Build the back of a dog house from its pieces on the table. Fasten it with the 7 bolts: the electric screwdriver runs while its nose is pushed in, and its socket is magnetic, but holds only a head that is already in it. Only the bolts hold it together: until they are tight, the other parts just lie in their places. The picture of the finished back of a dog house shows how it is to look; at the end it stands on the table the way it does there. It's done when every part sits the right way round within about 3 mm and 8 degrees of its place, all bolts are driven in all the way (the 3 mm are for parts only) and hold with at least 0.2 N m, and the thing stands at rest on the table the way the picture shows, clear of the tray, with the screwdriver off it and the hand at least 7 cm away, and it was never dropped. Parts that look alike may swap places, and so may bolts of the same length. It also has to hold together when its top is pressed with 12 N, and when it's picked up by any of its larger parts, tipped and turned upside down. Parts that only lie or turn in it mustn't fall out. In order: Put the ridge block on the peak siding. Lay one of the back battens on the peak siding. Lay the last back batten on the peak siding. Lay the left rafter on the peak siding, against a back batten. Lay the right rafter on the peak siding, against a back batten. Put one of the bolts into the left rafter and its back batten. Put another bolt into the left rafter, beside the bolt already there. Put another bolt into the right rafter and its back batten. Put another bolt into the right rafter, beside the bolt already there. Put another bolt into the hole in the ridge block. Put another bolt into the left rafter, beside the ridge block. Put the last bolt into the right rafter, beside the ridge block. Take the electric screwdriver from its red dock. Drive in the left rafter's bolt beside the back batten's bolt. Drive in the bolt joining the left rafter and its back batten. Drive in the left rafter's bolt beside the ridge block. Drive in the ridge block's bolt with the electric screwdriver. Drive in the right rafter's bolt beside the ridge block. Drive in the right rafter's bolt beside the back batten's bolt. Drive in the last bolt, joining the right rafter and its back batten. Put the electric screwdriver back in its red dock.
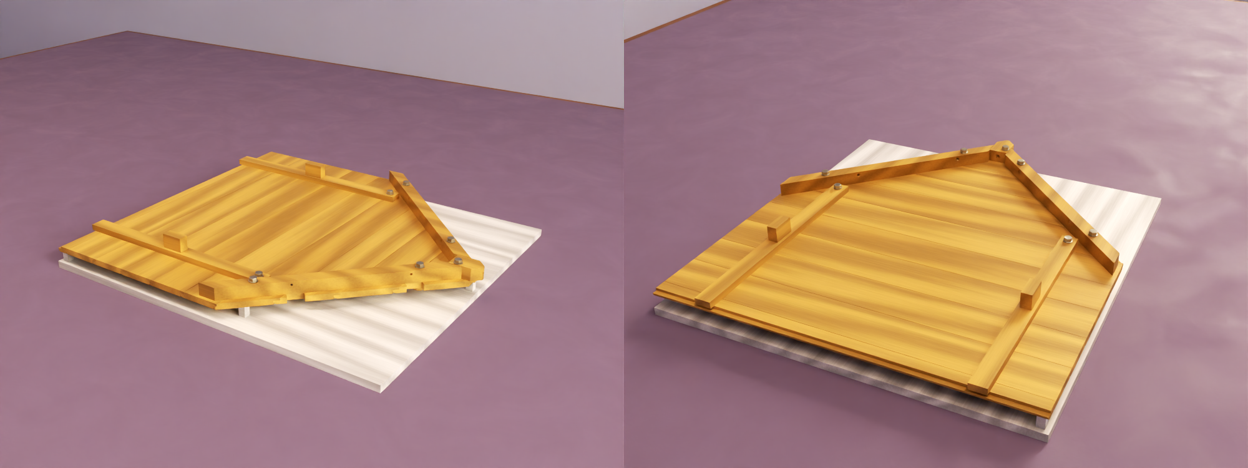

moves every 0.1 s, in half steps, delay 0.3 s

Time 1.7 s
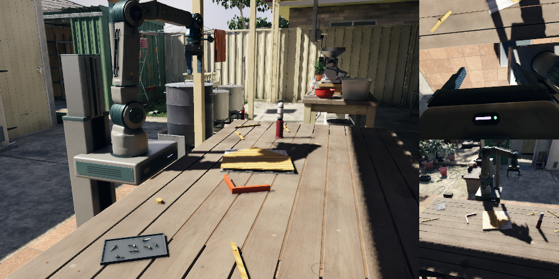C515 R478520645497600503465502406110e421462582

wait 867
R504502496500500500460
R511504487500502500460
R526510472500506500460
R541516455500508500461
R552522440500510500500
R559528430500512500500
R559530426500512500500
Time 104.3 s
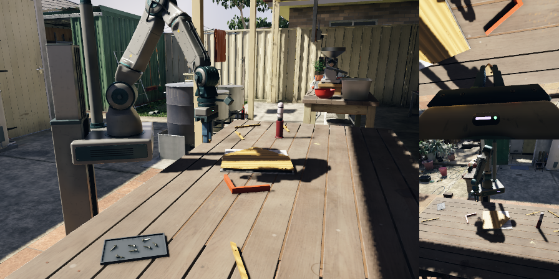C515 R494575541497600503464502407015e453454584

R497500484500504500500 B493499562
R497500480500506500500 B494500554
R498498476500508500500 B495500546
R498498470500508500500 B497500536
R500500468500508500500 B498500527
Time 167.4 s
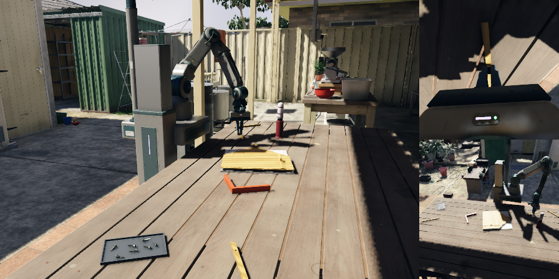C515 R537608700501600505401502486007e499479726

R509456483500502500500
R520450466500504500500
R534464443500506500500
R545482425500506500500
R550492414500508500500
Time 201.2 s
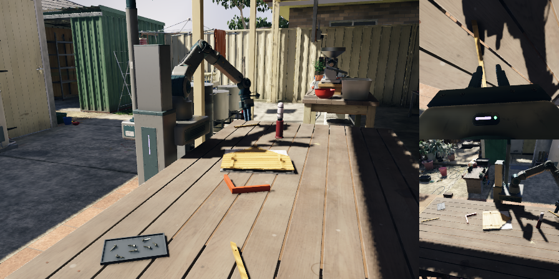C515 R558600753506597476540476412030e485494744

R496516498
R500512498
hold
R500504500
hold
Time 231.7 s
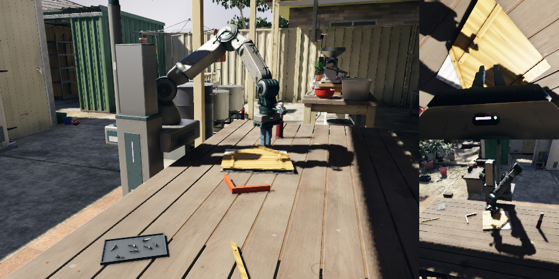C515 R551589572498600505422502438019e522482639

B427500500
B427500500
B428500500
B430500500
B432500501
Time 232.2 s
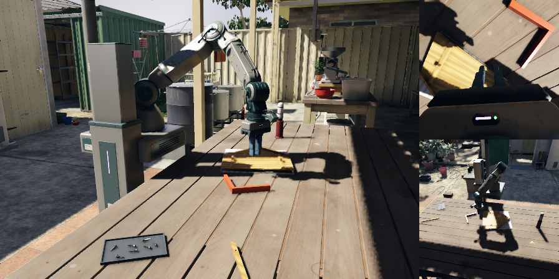C515 R535589538498600505421502438019e506482606

B435500501
R500500502 B439500501
B444500500
B449500500
R500500500 B455500500
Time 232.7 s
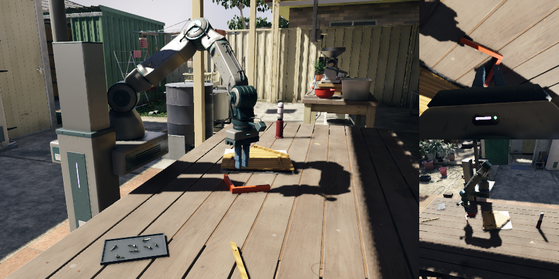C515 R520589505498600505422502438019e490482572

B463500500
B470500500
B478500500
B486500500
B494500500
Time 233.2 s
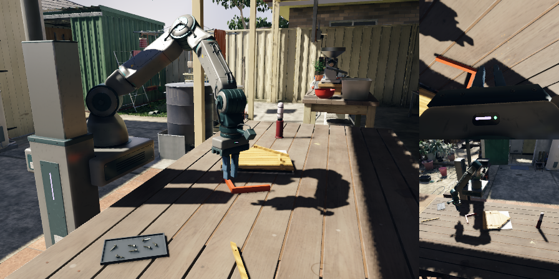C515 R509589483498600505422502438019e479482548

R500500500 B499500494
R495500488500502500500 B500500483
R488500471500508500500 B500500468
R481498457500512500500e506508477 B500500455
R477498456500512500500 B500500444
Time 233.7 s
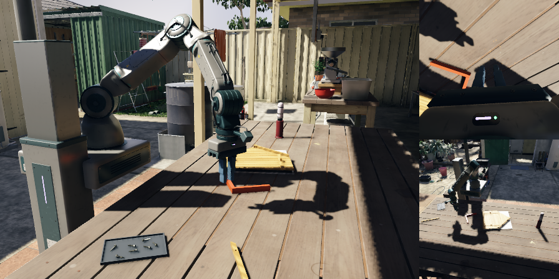C515 R507589477498600505421502439019e477482542

R475500460500510500500 B500500436
R475500464500508500500 B500500429
R478500474500508498500 B500500424
R483500483500506498500 B500500422
R489500491500504500500 B500500423
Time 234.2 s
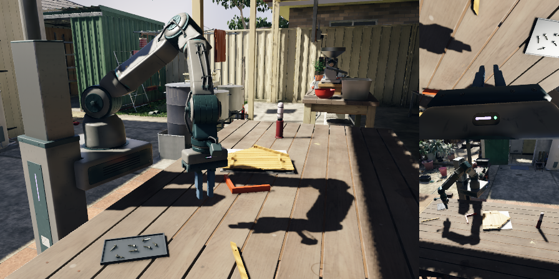C515 R488589448500600505407502463019e478483522

B500500426
R502500502500498500500 B500500432
R511498509500496500500 B500500439
R521498515500494500500 B500500449
R529500518500492500500 B500500461
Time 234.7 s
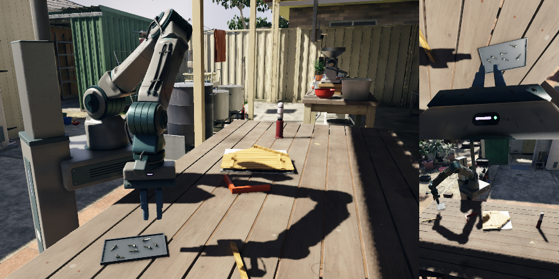C515 R458589422502600505400502494019e471484495

R538500521500490500500 B500500475
R544500523500490500500 B500500488
R544500525500490500500e520500529
R538500521500490500500
R525500516500492500500
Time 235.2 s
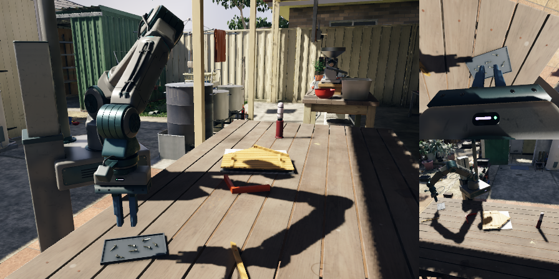C515 R449589417502600505400502503019e466483486

R513500507
R504500502
hold
hold
hold
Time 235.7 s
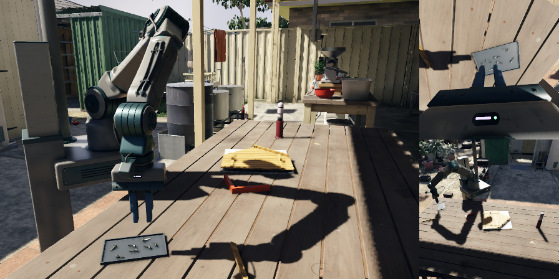C515 R456589421502600505400502496019e469482491

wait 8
R500500500500500500511
R508500499
R518502497
R541504489500498500500
R565506481500496500500
R582508476500496500500
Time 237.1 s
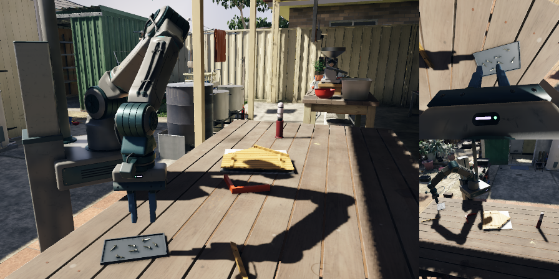C515 R457589421502600505400502496030e470482491

R592510473498496500500
R596510471498496500500
R596508473500496500500
R596508473500496498500
R596510473500496498500
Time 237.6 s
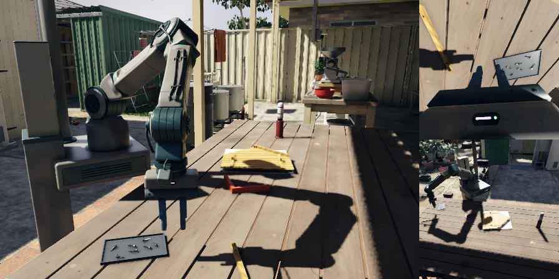C515 R477591415501600505400502493030e475490490

R592510473498496498500
R588510473498496498500
R571506479500496498500
R545504487
R524502494
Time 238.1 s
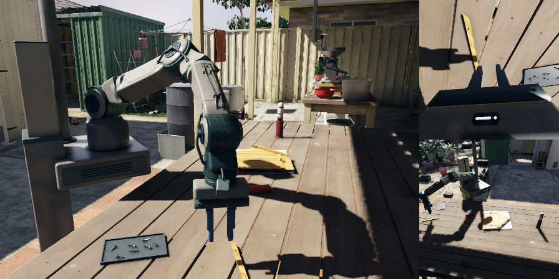C515 R502593407501600504401502490030e480504485

hold
hold
hold
hold
hold
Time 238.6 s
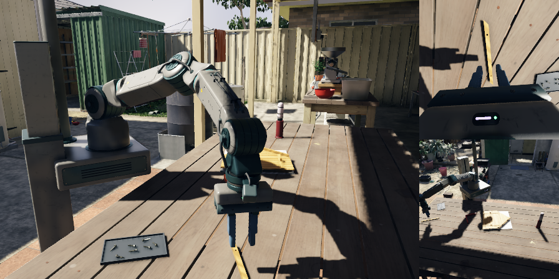C515 R511594404502600505401502488030e481513481

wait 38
R500504498
R500512498
R500526498e508520501
R500542500
R500550500
R498544500
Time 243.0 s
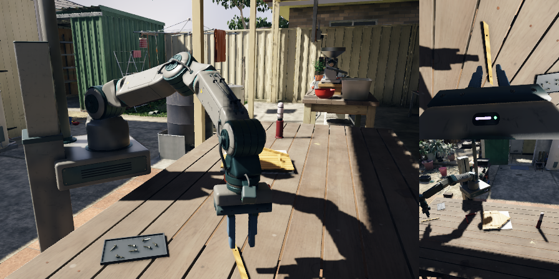C515 R511595404502600504401503488030e481513481

R498534500498500500500
R500526500
R500518500
R500510500
hold
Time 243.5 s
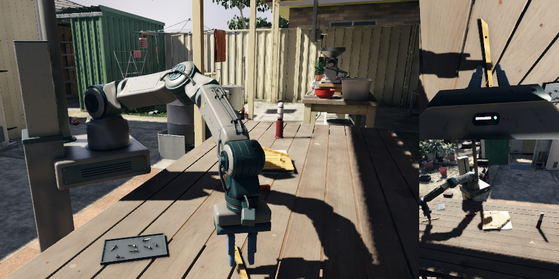C515 R511606404502600504401502488030e482520480

hold
R500500500500500500470
hold
hold
hold
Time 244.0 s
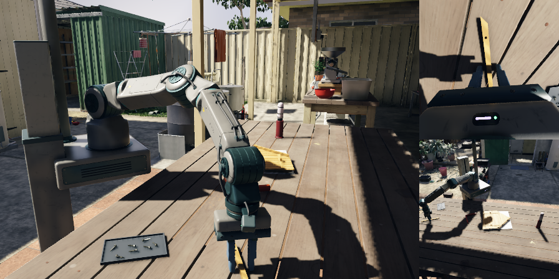C515 R511609404502600504401502488030e483521480

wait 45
R500494500
R500482500
R500468506500498500500
R499454520500494500500
R501452542500488502500
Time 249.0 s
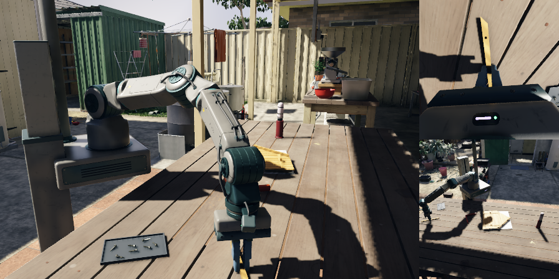C515 R511609404502600504401502488009e483521480

R505466570500480502500
R509484590500474500500
R509494598500470500500
R507496600502470502500
R507496602502470502500e507456574
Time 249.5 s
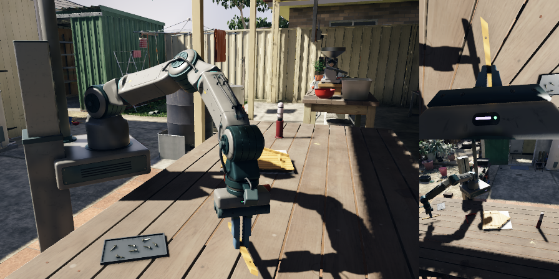C515 R511599412501600504402502479009e485510488

R508496604500470500500
R508496604500470500500
R505496602500470502500
R505498602502468502500
R508496604502470500500
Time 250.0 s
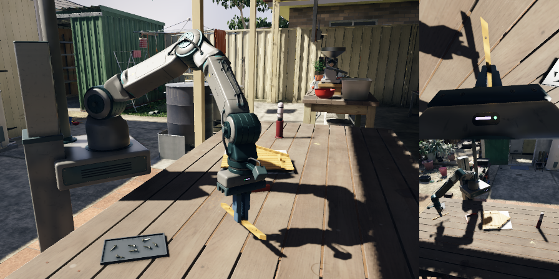C515 R514598438500600504412502453009e487495508

R509494602500470500500
R509494602500470502500
R507496602500470502500e486474561
R507496602500470500500
R507496602502470500500
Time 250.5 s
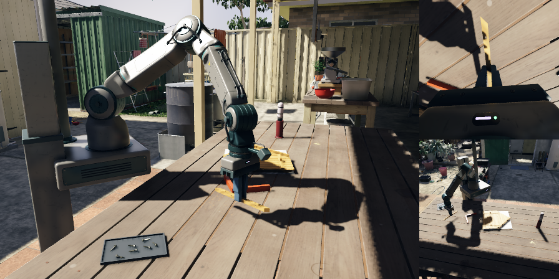C515 R516597465499600504429502430009e484484524

R507496602502470500500
R507496602500470500500
R507496602500470500500
R508496604502470500500e480488556
R507496602500470500500
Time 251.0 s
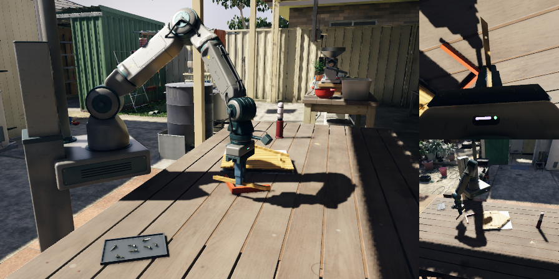C515 R519596491498600504451502413009e480477539

R507494602500470500500
R507496602500470502500
R507496600502470502500
R510496604502468500500
R508494604500470498500
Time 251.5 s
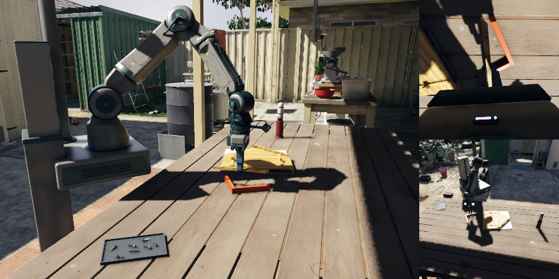C515 R522595518497600503477502403009e474474553

R506496604500470500500
R505496602500470500500
R507496600502470500500
R507496602502470500500
R507496600500470500500
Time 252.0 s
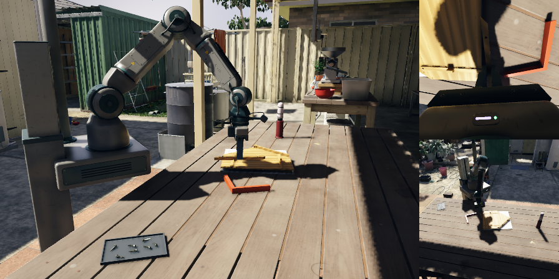C515 R525593546496600502505502400009e469473565

R509498602500470500500
R509498602500470500500e489520545
R510498604502470500500
R509496602502470500500
R509496596502470500500
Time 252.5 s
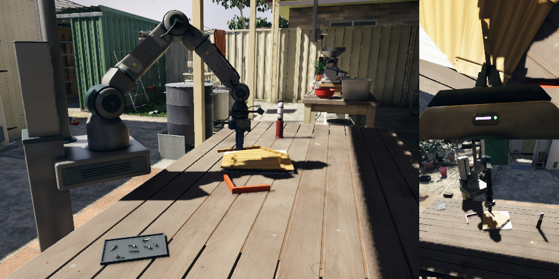C515 R528592572495600501533503406009e465475575

R508504586500474500500
R505524566500480498500
R503538542500488498500
R501538518502494500500
R500528506
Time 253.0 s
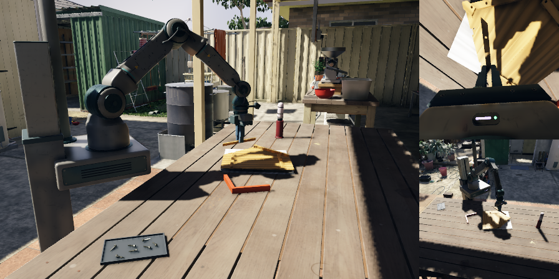C515 R532592598495600500557503418009e464482585

R500514498
hold
hold
hold
hold
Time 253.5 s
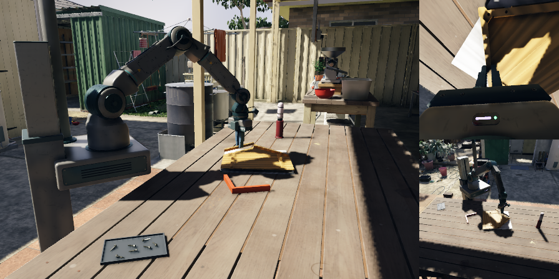C515 R532600604495600500562503421009e467487588

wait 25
R498504500498500500500
R496510498
R498514498498500498500
R500514500
R500510500
R500508500
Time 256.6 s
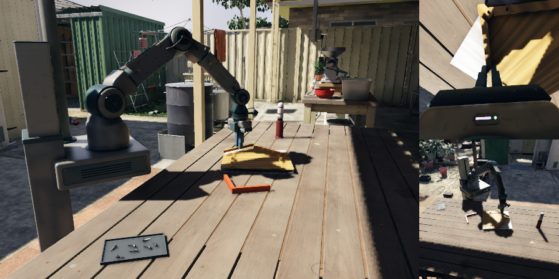C515 R532601604495600499562502421009e467488589

R502506500
R502508500
R500508500
R498506500
R498508500
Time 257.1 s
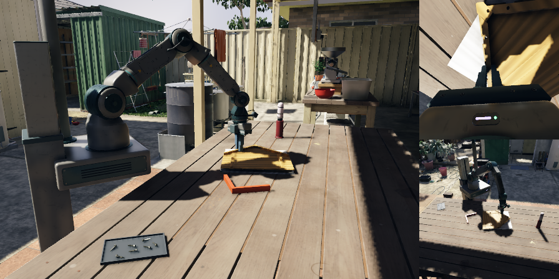C515 R532604604496600499562502421009e467489589

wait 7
R498506500
R498504500500500502515
R498502500500500502510
hold
R500492498
R502486500
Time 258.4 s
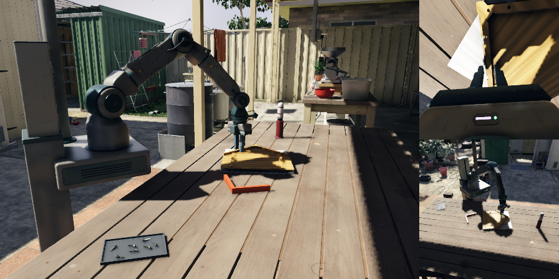C515 R532605604495600499562502421024e468490589

R502476500
R500468500
R500456498e480478499
R500446498
R500452502
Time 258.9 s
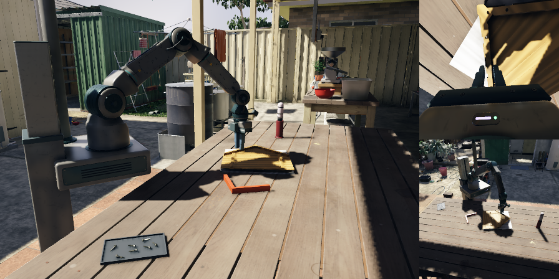C515 R532601604495600499562502421019e467488589

R500466500
R500484500
R500494500
hold
hold
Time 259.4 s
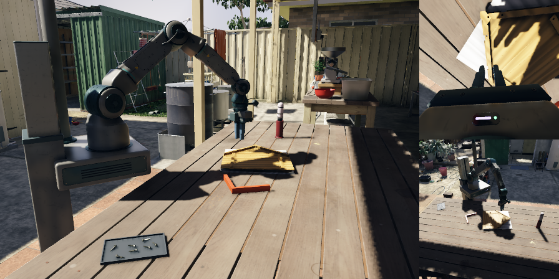C515 R532590604495600499562502421019e463482588

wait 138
R500500494498498500500
R501500484496498500500
R499500464494496502500
R499502436490494505500
R500502412484490507500
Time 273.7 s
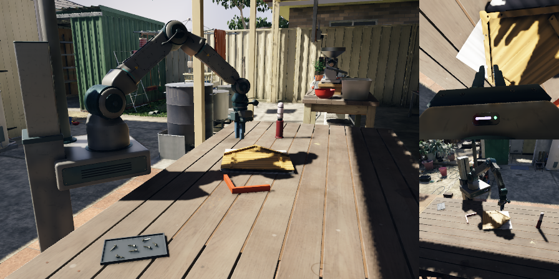C515 R532590603495600498562501422019e463482588

R499502400482490507500
R496502396483490509500
R492502394483490509500
R488500395483488509500
R482500395483490509500
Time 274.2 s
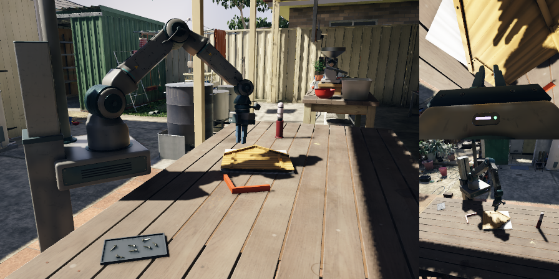C515 R532590583490599486568496427019e465481584

R478500395483490509500
R474502398483490509500e503496492
R471500400485492509500
R465500402485492509500
R463500400487492509500
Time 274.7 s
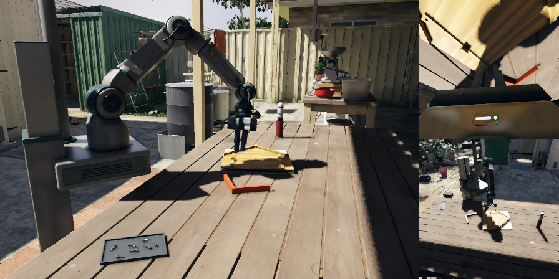C515 R528590556484594470575492435019e467479578

R461500403487492509500
R457502405487492509500
R453502407487494509500
R451500407489494509500e504500494
R451500409489494509500
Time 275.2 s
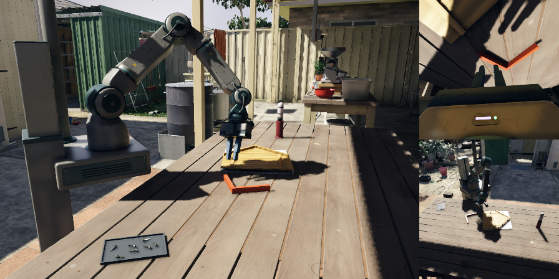C515 R518590530479588457581491442019e468477574

R449500411488494507500
R447500412488494507500
R443500412491494509500
R442500414491494509500
R440500416490496507500
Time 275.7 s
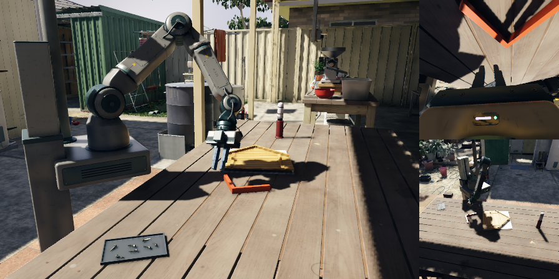C515 R505591506475581447585491447019e470477571

R438502416490496507500
R438502418490496507500
R438502420492496507500
R434502421492496507500
R434502421492496507500
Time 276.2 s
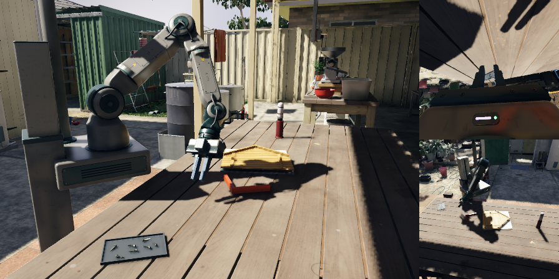C515 R489591483472575439587493452019e474479566

R436502420490496507500
R436500418490496507500
R434500419493496509500
R436500420493496509500
R436500420492496507500
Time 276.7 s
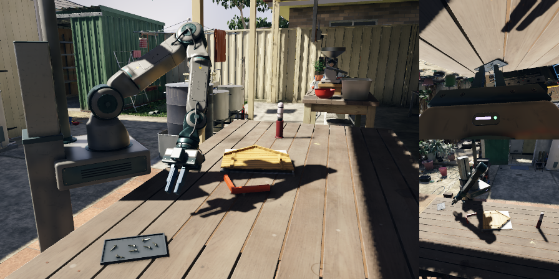C515 R471592462470568433589496456019e482486561

R436500420490496507500
R436502420492496507500
R440508426492496507500e536576439
R449518440492498507500
R467534460494498504500
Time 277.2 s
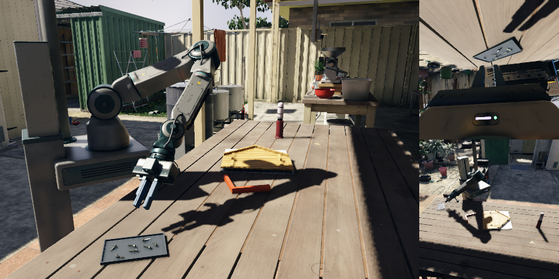C515 R454592441468561428591499459019e494502549

R482542479
R493540490
R500528498
hold
R500502502
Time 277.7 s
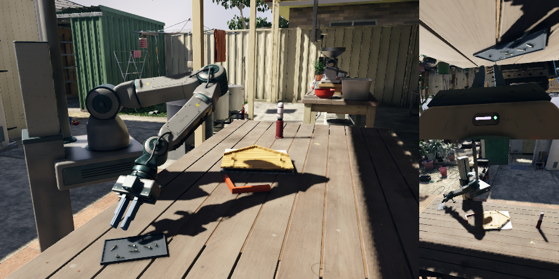C515 R444600430467557425592501460019e501522537

R498500500
hold
hold
hold
hold
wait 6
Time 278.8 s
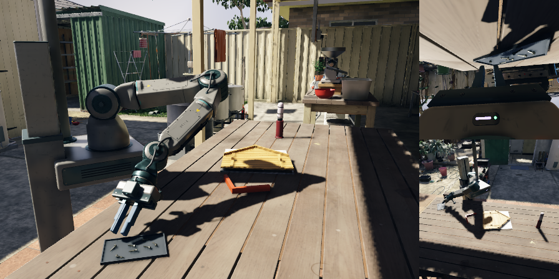C515 R444603430467557425592501461019e502527537

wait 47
R500500500500500500495
R499504492
R497510482500502500500
R496514476500504500500
R496516474
R497516480500502500500
R497514486
R498508494
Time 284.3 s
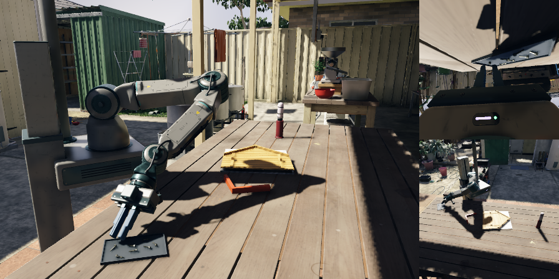C515 R444605426466557425591501459014e502528533

hold
R500502500500500500486
hold
hold
hold
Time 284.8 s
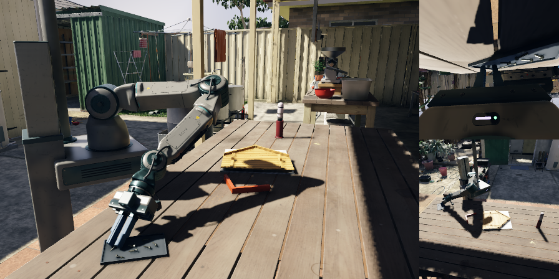C515 R443607423465557426591501458014e502531529

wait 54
R502500500
R502490500
R502474502
R509454509502500498500
R521440518504500498500
R543452539506502496500
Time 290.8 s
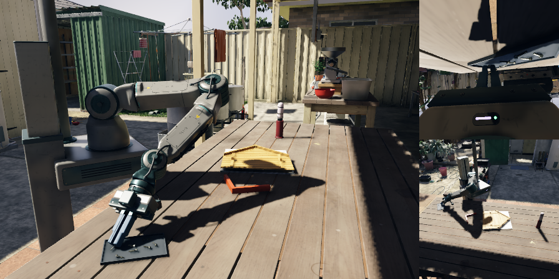C515 R443606423465557426591501458006e502530529

R564472555507502491500
R577488565509502489500
R581496568511502489500
R583500568513502489500
R583500568513504489500
